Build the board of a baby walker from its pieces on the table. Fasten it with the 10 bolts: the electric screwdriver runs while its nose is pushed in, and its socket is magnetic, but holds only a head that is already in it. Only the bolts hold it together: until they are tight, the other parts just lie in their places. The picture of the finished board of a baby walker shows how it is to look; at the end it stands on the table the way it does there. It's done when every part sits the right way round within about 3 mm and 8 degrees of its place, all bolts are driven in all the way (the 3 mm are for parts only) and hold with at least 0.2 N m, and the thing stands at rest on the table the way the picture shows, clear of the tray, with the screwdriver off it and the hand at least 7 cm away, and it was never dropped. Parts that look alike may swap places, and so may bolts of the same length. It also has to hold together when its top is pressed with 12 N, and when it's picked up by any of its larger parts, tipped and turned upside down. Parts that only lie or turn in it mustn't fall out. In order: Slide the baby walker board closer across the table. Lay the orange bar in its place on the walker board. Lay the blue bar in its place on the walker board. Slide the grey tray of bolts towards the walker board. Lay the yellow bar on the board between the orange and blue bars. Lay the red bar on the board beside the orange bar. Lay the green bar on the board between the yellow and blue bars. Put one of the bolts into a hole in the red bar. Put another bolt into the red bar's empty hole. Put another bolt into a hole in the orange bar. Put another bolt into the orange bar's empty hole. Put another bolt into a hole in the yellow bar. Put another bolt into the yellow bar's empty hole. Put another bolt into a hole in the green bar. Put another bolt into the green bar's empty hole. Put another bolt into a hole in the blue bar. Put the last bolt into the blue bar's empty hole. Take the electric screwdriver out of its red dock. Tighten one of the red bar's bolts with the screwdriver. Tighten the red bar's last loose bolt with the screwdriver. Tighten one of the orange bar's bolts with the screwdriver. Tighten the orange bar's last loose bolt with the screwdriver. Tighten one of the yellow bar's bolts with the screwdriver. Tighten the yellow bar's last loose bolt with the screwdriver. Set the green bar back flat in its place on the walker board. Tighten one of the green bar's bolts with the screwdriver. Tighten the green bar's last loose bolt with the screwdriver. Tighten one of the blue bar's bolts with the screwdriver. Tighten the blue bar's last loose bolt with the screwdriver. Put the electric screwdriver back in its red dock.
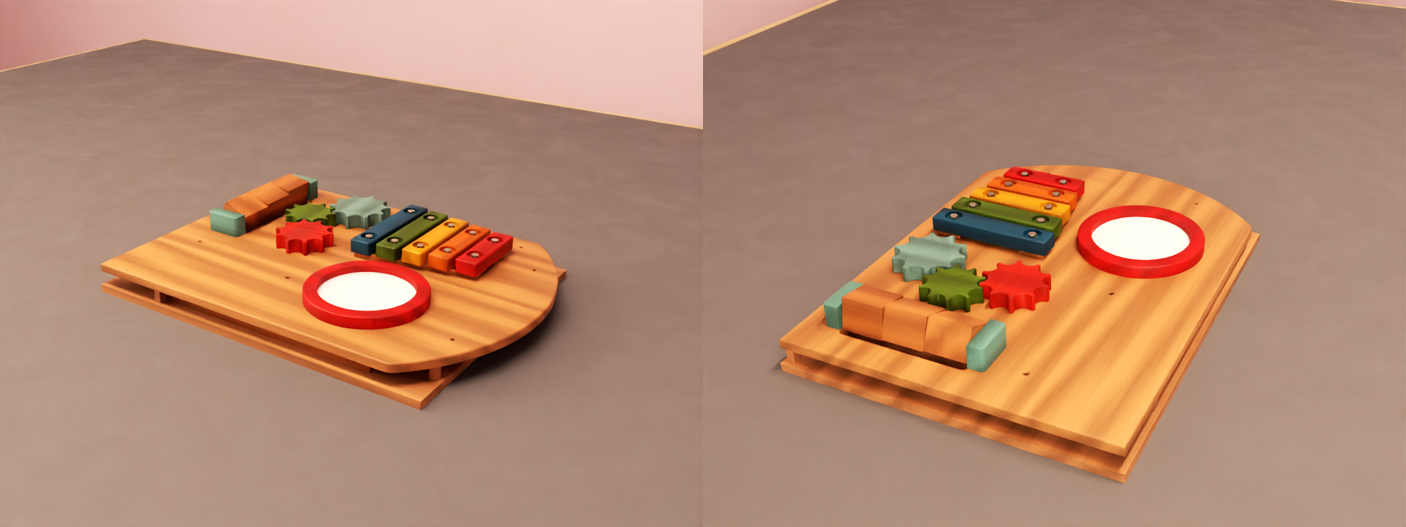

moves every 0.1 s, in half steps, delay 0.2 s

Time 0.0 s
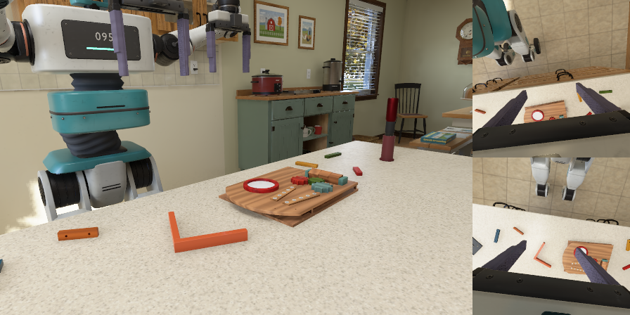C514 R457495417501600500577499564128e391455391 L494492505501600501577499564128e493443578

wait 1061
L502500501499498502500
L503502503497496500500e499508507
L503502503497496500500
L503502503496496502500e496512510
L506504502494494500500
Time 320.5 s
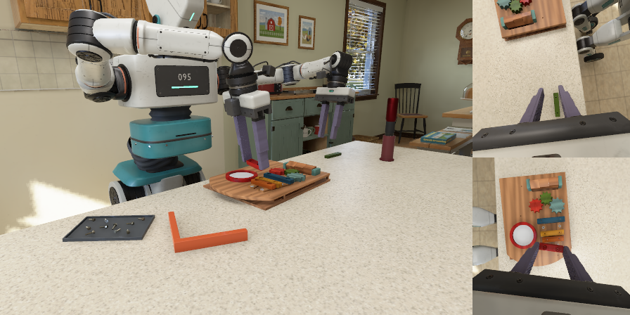C514 R510549425509599507558501419062e431475418 L583552518488599491438499578038e558493592

R501536496495490506500 L514536515507502492503
R501524498 L503524505
L499514502501500498500
R500502500
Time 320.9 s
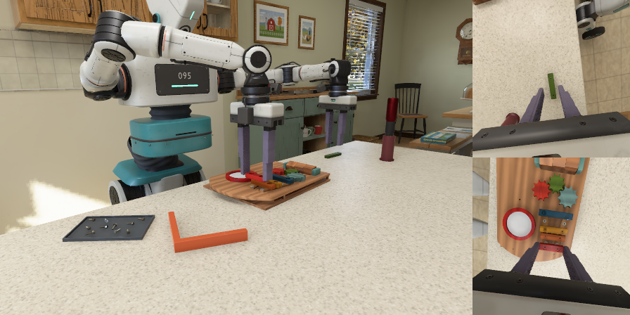C514 R510557424500600499569500428062e436476421 L589560525499600501440499580038e557494593

L500500497500502500495
hold
L500500500
L500498500500500500505
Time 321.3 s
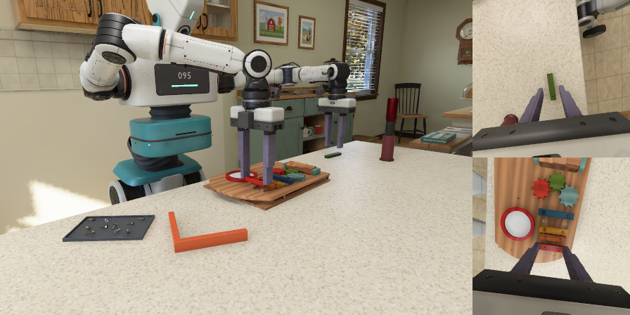C514 R510558424500600499569499428062e436476421 L589561525499600501441499580041e558494593

hold
L500500500
hold
hold
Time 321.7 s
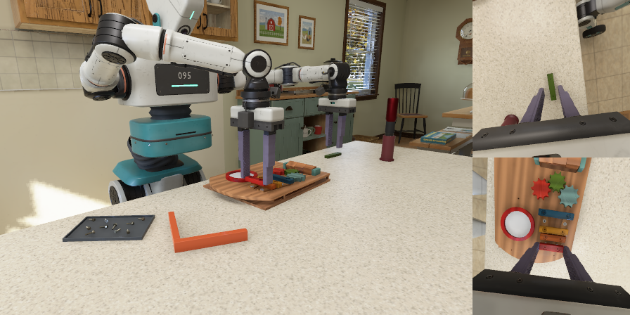C514 R510557424500600499569499428062e436476421 L589560525499600501441499580036e558494593

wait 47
R502506501
R502512501
R500514500
R500512500
R500510500
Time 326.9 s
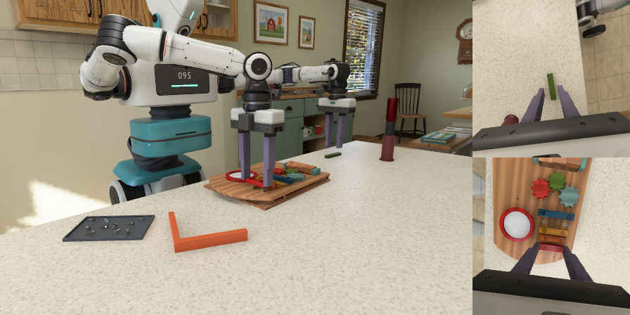C514 R510559424500600499569499428062e437477421 L589560525499600501441499580036e558494593

R500510500
hold
hold
hold
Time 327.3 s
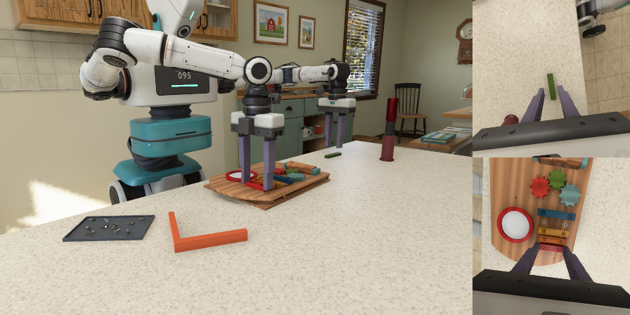C514 R510561424500600499569499428062e437478421 L589560525499600501441499580036e558494593

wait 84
R499502502500500500514 L500500500500500500497
R499502502500500500505 L500506500500500500507
L500516500500500500504
R500494500 L500528500
R500480497500500500495 L499536502
R497460497504506495500 L500534503
R490444499511516488506 L500524503498500499470
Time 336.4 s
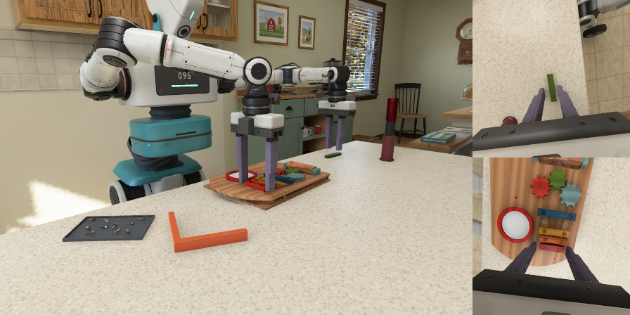C514 R510560424500600499569499428067e436477421 L589565525499600501441498580030e558495593

R486446501520530480500 L499512502
R483464501534544474509
R482476503542550470500
R479480503546550471504
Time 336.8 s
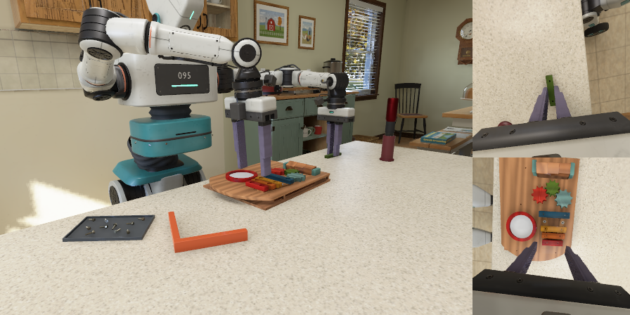C514 R508550424512599509556501417077e422475414 L589569526500600500440500580016e557496594

R480478504551548475500
R480476501554546478504e402540481
R477474502557542481500
R476472500560540483504
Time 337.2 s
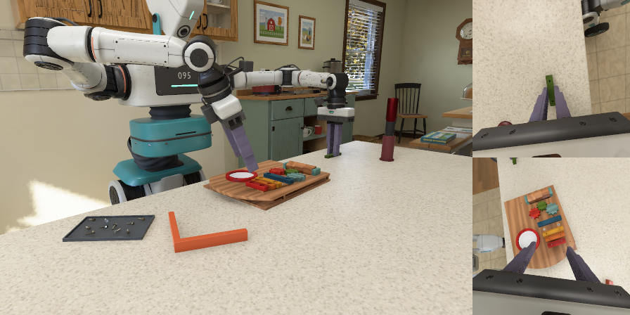C514 R503544424543583536520529407084e399483407 L589569526500600500441500580016e557496594

R476472500563536486500
R476470500566532489504
R474470499567528490500
R474468496569522491503
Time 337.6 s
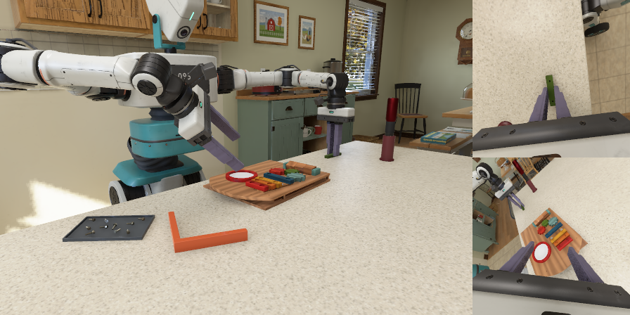C514 R497539425562559552503564423093e381494407 L589569526500600500441500580016e557496594

R476468495568516493500
R476470495566514494500
R478474494558510495500e479524508
R483478495546504495503
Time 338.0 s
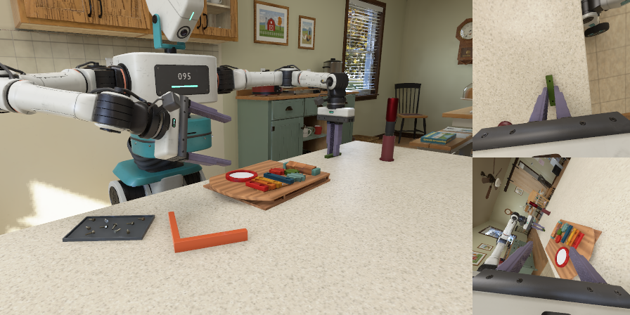C514 R491531424575521563498596471095e372504409 L589569526500600500441500580016e557496594

R489484498534502498500
R493492499521500500500
R496496499511498499500
hold
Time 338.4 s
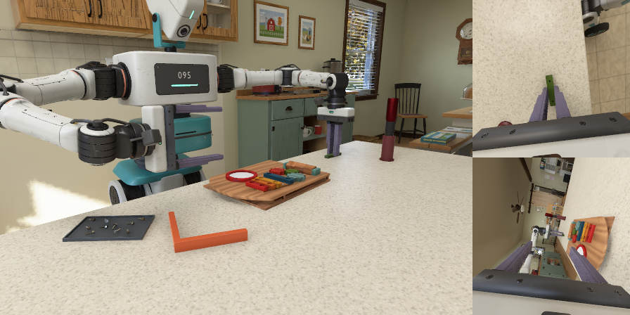C514 R488528423577503564499600496098e370507410 L589569526500600500440500580016e557496594

hold
R502500501
hold
hold
hold
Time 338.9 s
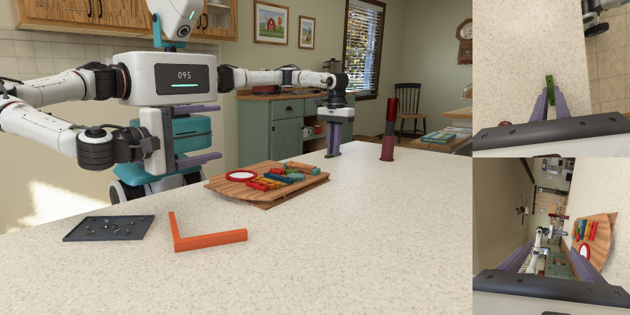C514 R488528423576501565500600499098e371507410 L589569526500600500440500580016e557496594

R500500500
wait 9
L500494500
L502478501
L502450501
L498428499499500502500
L476428473491496513500
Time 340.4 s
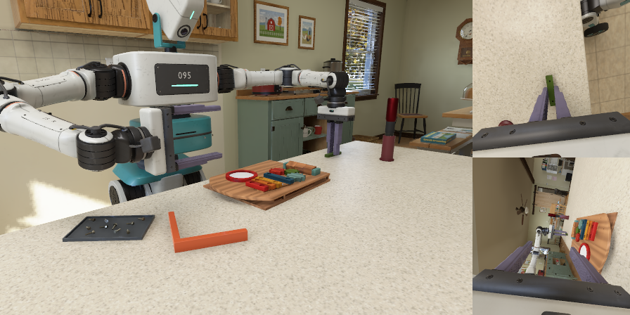C514 R488528423576501565499600499098e371507410 L589563526500600500441500580016e557495594

L450442445480494525500
L433460425475492534500
L423474414470490540500
L420476412467490543500
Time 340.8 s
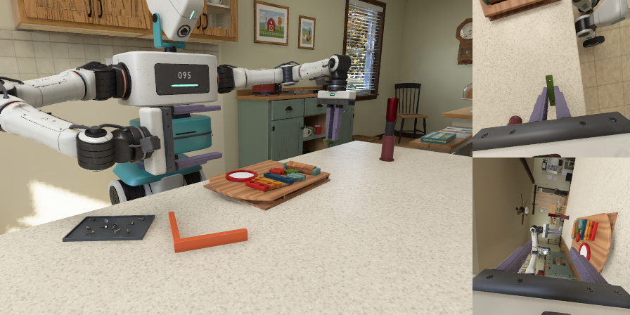C514 R488528423576501565500600499098e371507410 L580550515484598488437499578016e558493591

L419472413467490543500e504502490
L422470413469490545500
L425470410469490545500
L425472413470492546500
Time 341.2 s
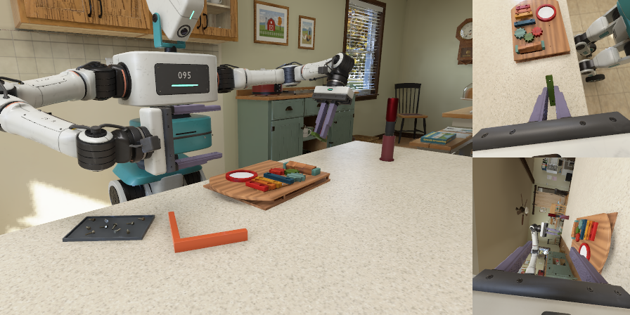C514 R488528423576501565499600499098e371507410 L564545499459585467433497574016e559494588

L426470414470492546500
L426470414472492544500
L425468416473492546500e508524473
L425468416472494547500
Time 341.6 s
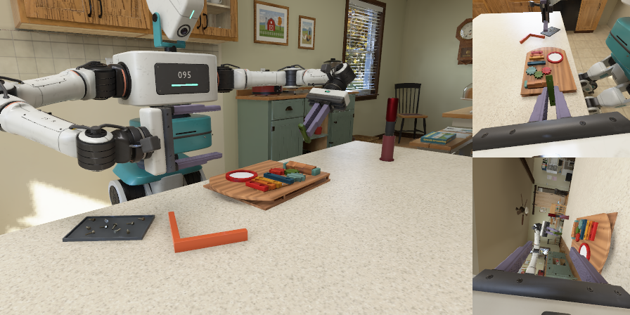C514 R488528423576501565499600499098e371507410 L546537477435554447431488571016e561499583

L429468417472496547500
R509498508503500503500 L428474418475496544500
R522500517508500507500 L422478419477496538500
R539498534514500512500 L421484426483498528500
